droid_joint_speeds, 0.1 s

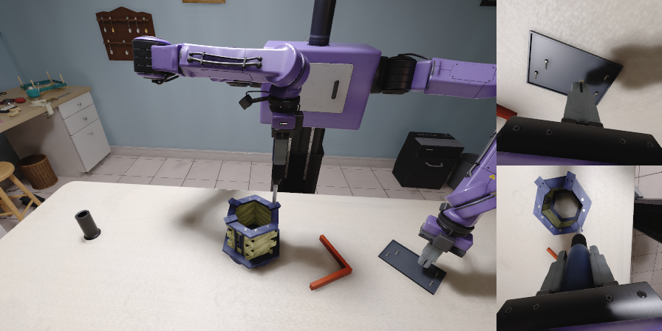R joints 106 42 87 125 70 108 134, 368 -90 308, 0 1 -100, -100 -7 0, 34. L joints 108 69 35 111 -82 -50 19, 426 333 47, 9 -13 -99, 55 83 -6, 2. Torso joints 792. Base. Camera 889 -95 620, -82 -12 -56, -15 99 1

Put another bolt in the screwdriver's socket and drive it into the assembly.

[0.04, 0.01, 0.02, -0.02, 0.03, 0.04, -0.04, 0.74, 0.19, 0.01, 0.19, 0.24, 0.68, -0.16, 0.75, 0.96, -0.019, 0.000, 0.000, 0.00]
